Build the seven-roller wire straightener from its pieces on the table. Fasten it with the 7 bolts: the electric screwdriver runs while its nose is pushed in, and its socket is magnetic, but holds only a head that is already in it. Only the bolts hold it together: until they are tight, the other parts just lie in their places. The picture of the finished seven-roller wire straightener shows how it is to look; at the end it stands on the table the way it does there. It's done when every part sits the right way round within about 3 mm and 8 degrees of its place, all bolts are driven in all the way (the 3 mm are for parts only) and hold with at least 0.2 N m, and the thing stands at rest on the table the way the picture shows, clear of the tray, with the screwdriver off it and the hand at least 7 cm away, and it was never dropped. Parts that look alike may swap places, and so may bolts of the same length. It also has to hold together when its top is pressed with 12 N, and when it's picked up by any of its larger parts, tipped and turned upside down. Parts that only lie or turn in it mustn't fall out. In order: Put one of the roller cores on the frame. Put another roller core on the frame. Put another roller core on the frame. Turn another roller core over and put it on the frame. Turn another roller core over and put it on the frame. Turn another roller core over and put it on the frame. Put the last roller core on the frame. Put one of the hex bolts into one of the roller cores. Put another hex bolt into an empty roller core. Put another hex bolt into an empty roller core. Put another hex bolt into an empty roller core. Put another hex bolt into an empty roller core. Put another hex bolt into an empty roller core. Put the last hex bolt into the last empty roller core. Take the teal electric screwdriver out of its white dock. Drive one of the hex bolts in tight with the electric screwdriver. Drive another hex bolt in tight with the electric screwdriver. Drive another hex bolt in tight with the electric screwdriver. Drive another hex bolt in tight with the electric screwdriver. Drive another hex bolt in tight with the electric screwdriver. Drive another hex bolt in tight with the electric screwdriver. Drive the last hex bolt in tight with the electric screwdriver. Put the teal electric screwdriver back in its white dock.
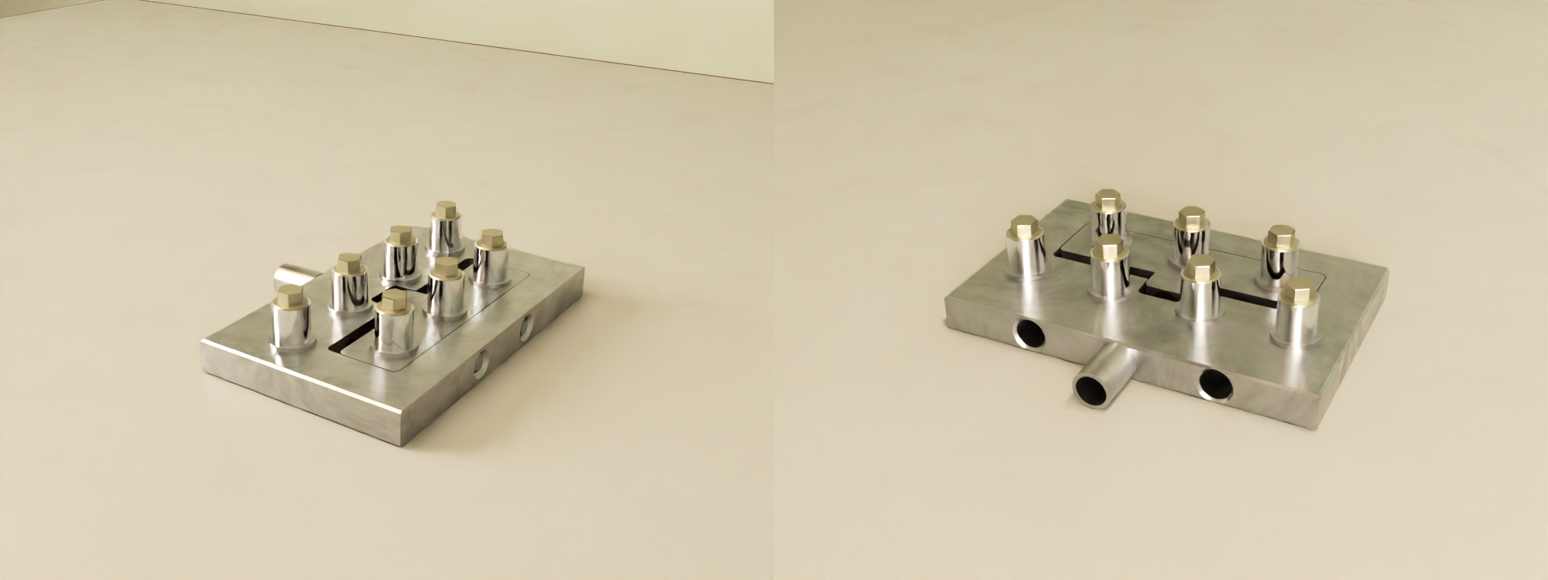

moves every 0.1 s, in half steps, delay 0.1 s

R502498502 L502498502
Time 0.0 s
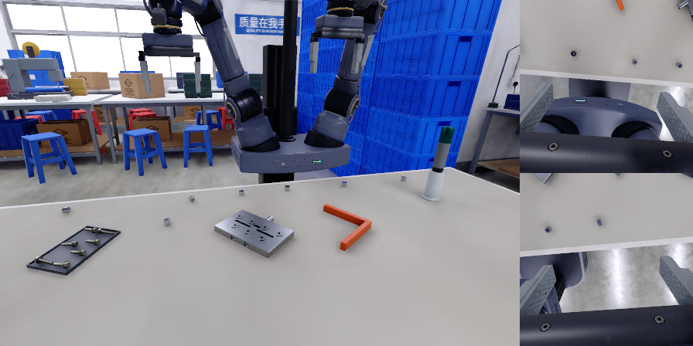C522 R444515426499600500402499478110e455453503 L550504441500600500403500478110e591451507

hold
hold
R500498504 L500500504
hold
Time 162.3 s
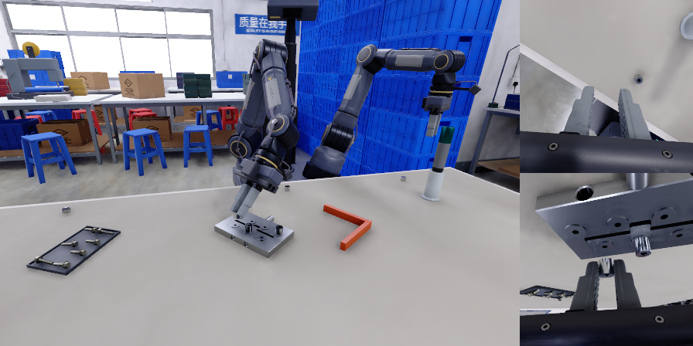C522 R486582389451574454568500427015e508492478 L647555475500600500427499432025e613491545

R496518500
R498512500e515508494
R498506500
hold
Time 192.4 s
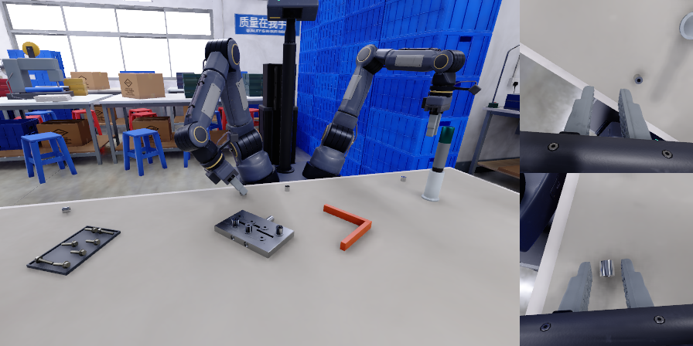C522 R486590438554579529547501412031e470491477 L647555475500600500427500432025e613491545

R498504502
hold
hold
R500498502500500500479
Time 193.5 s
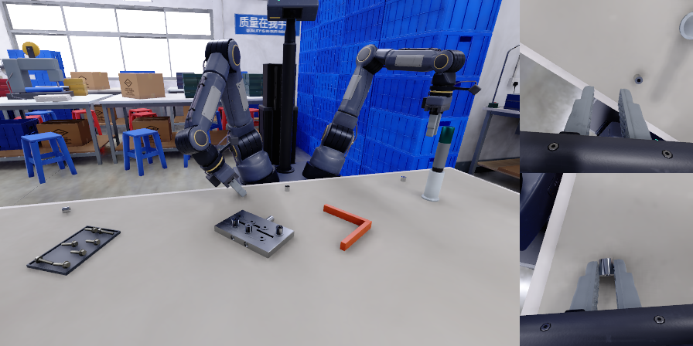C522 R486592438554579529547501412016e470491476 L647555475500600500427500432025e613491545

hold
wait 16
R498498502
R498490502
R500476502
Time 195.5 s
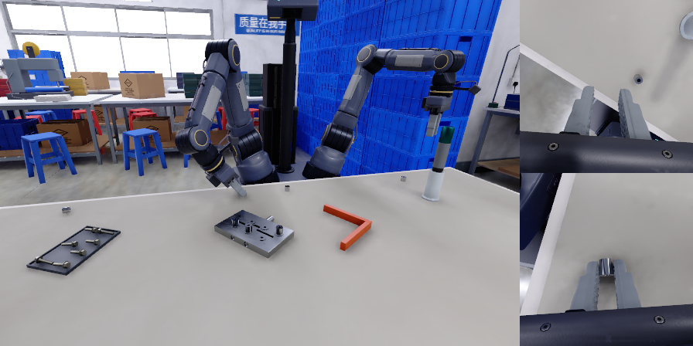C522 R486592438554579529547500412015e470491476 L647555475500600500427500432025e613491545

R502466498498500504500
R501464490497500508500
R505472475492500517500
R508482461487500526500
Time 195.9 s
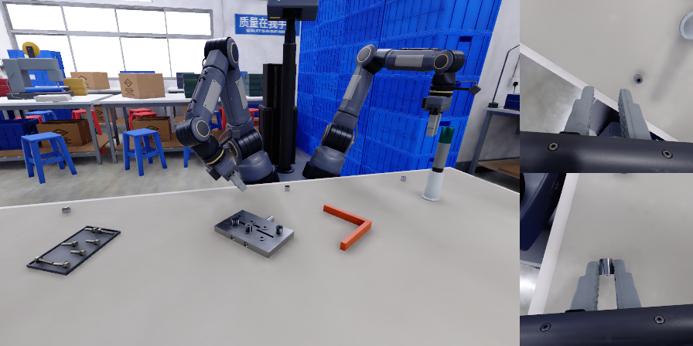C522 R486586437552581528547500411015e469490481 L647555475500600500427500432025e613491545

R513492442480500537500e523492511
R518496425473500547500
R520498415470500554500
R518496411468500558500
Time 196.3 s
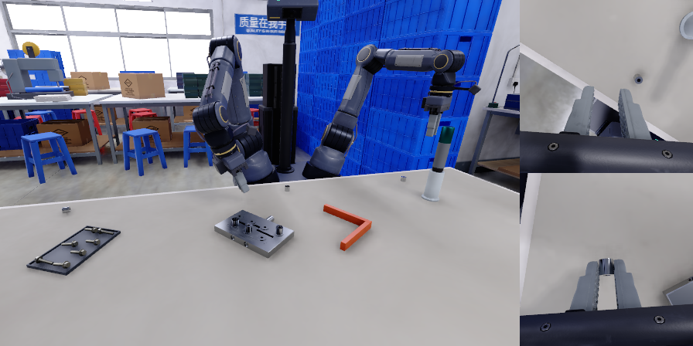C522 R489583426529594516546501411015e473488484 L647555475500600500427500432025e613491545

R517494407468500558500e598502479
R521490403467500560500
R523490407467500560500
R524490409467498560500
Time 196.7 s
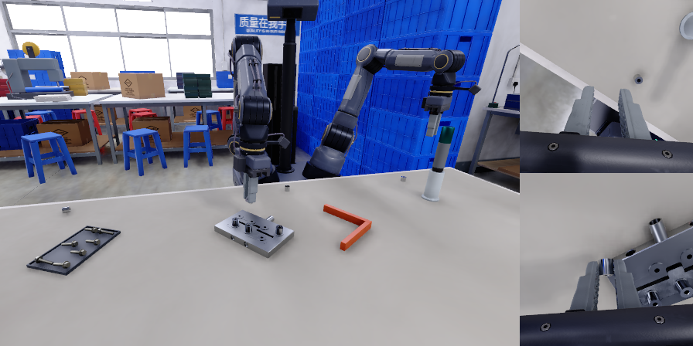C522 R493582406488599494546500411015e492489479 L647555475500600500427500432025e613491545

R522490409467498560500
R522490409467500560500e650576474
R521496419470500554500
R519502435477500545500
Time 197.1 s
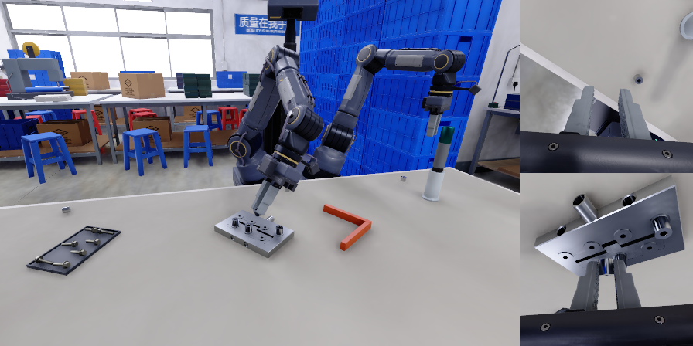C522 R499580387449582473547499412015e521500474 L647555475500600500427500432025e613491545

R509504457484500532500
R503504473490500519500
R498502486493500509500
R498502496
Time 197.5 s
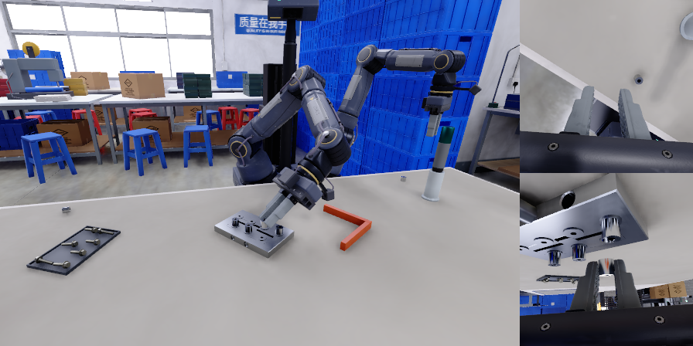C522 R502580376431563463547500412015e536513470 L647555475500600500427499432025e613491545

hold
hold
hold
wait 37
R496504500
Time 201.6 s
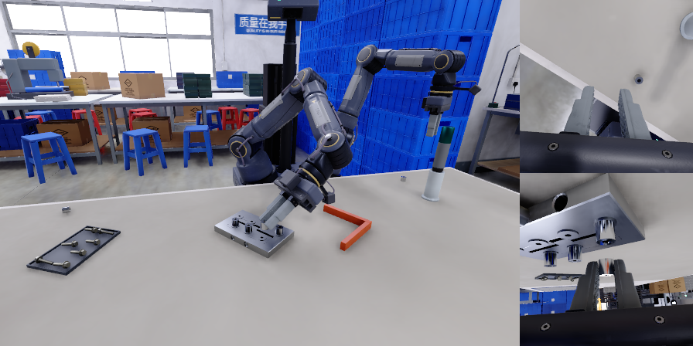C522 R502581376430561463547499412015e537514470 L647555475500600500427499432025e613491545

R494514499
R492522497
R492522499
R494518501
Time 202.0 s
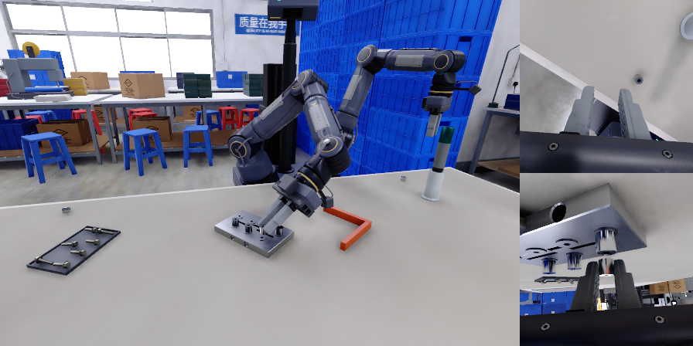C522 R501584375430561463547499412015e538515469 L647555475500600500427499432025e613491545

R498514502
R500508500
hold
hold
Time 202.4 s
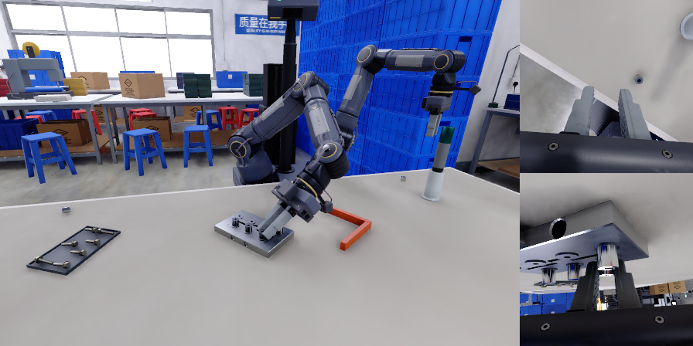C522 R501586375430561463547499412015e538516468 L647555475500600500427499432025e613491545

hold
hold
hold
hold
R496500500
R494500501
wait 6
R498500502500500500514
R498500502500500500511
hold
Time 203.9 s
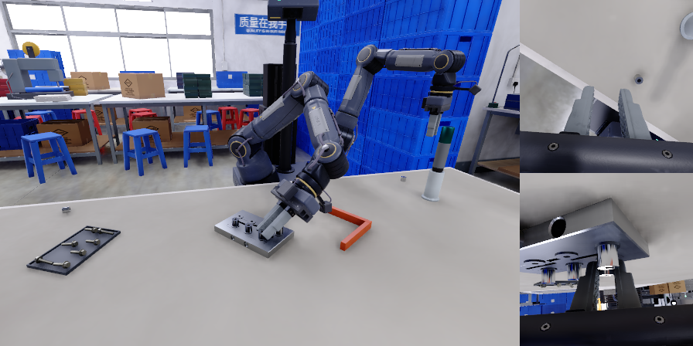C522 R501586375430561463547499412015e538516468 L647555475500600500427499432025e613491545

hold
hold
hold
hold
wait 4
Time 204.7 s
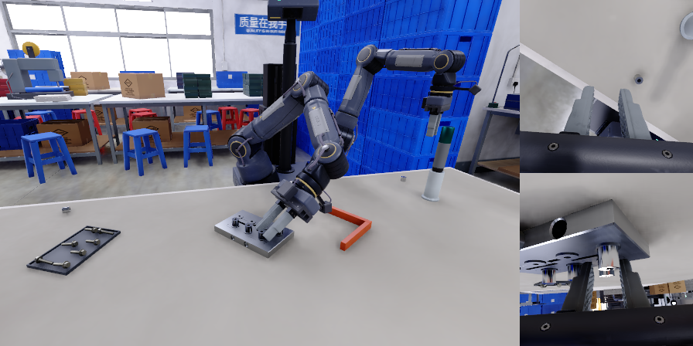C522 R501587375430561463547499412026e538516468 L647555475500600500427499432025e613491545

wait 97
R498494500
R496480500
R496468502502500498504
R499462510503500494500
R505466522507500487500
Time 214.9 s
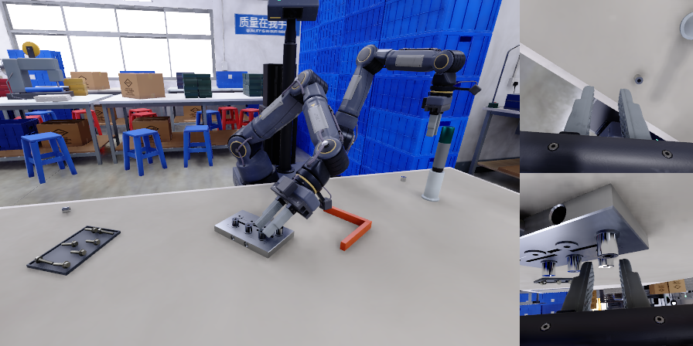C522 R501583375431562463547499412026e537515468 L647555475500600500427499432025e613491545

R509478539512500479500e463454526
R513490559517500470500
R519502578523500457500
R525508596528500448500
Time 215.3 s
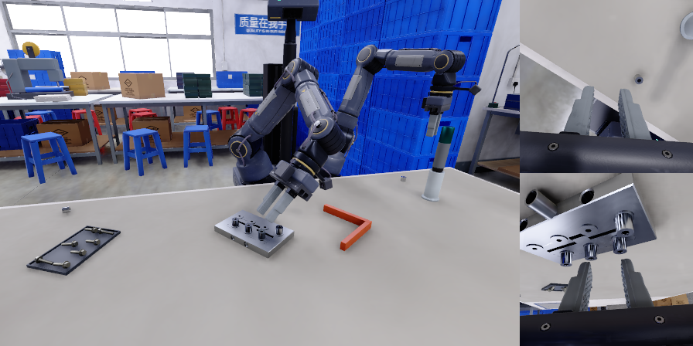C522 R502579383440573468547500412030e529505473 L647555475500600500427499432025e613491545

R528510603530500444500
R533512607531500440500e387446531
R531512611533500438500
R531510609533500440500
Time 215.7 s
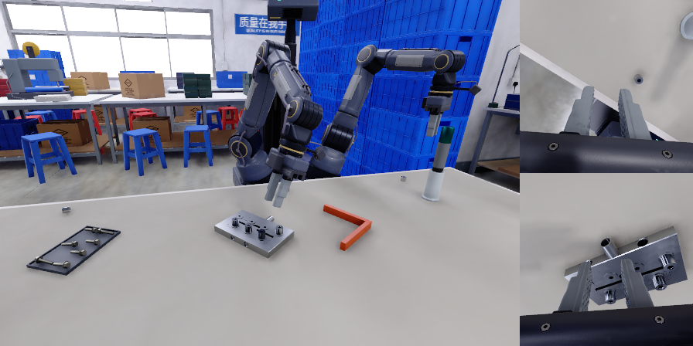C522 R508581403474595485547499412030e507491481 L647555475500600500427499432025e613491545

R531506607533500440500
R533502609533500440500
R533502607533502440500
R532502601532502444500
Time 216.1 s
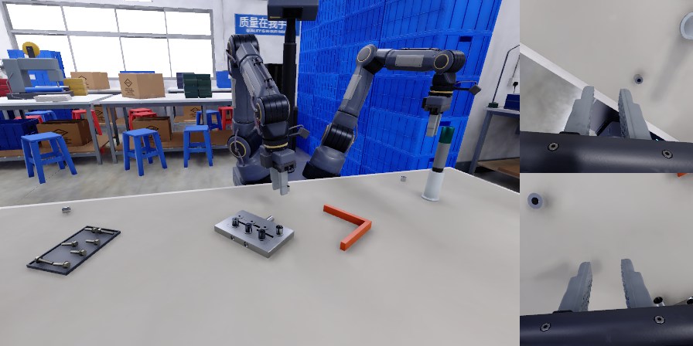C522 R515583425516598508547499412030e483487486 L647555475500600500427499432025e613491545

R527506590528500450500e460504507
R520508570521500459500
R513508545513500474500
R505506530508500485500
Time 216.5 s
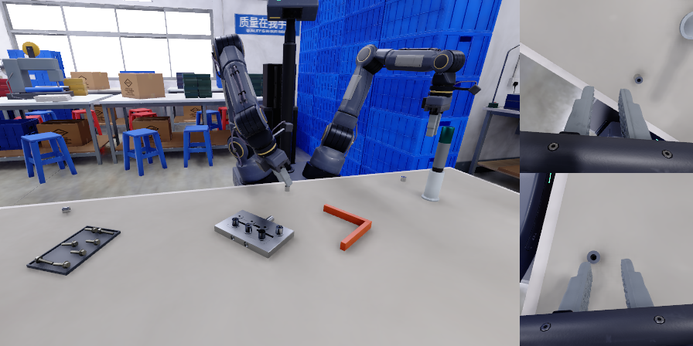C522 R521584443548584525547500412030e473487488 L647555475500600500427499432025e613491545

R502502514505500493500
hold
R498500500500500500500
hold
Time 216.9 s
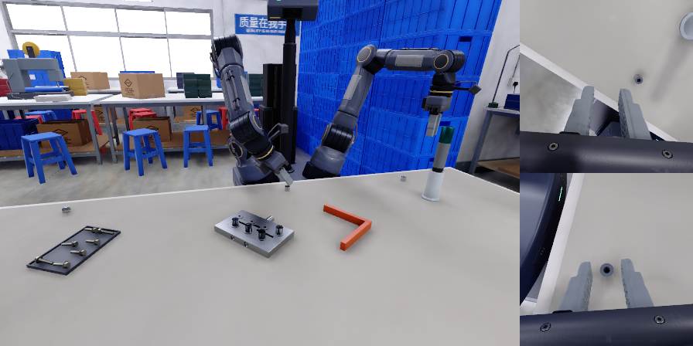C522 R522585447554579529547500412030e473488487 L647555475500600500427500432025e613491545

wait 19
R500500502
R500510504
R498522504
R498528504
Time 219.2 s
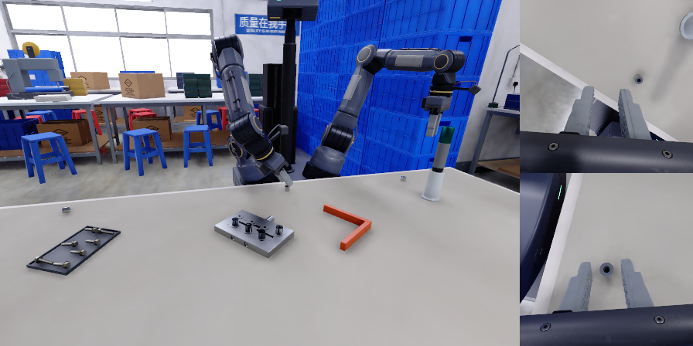C522 R522587447554579528547500412030e473488487 L647555475500600500427500432025e613491545

R500526504
R500518502
R498512502
R498504500
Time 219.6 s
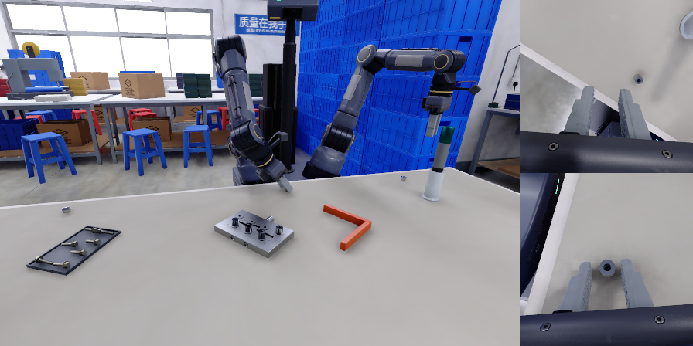C522 R522591447554579529547500412030e476488483 L647555475500600500427500432025e613491545

hold
hold
R498500502500500500479
hold
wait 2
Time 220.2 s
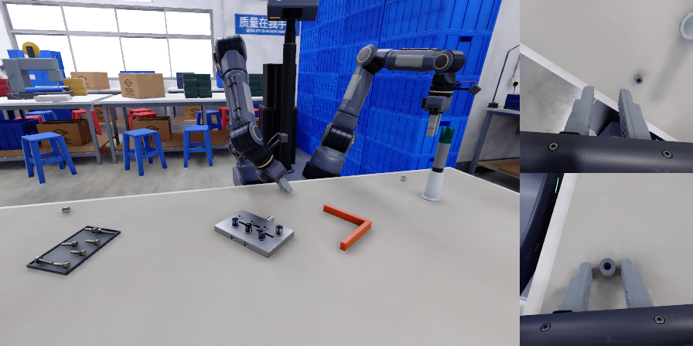C522 R522592447554579529547500412030e476488483 L647555475500600500427500432025e613491545

hold
hold
hold
R500498502500500500493
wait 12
R498496500
R498492500
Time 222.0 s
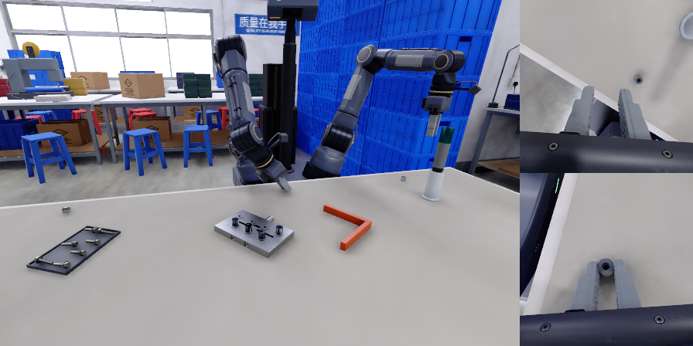C522 R522592447554579529547500412016e476488483 L647555475500600500427500432025e613491545

R500488500498500502500
R500486500497500506500
R500490502492500515500
R500494504487500524500
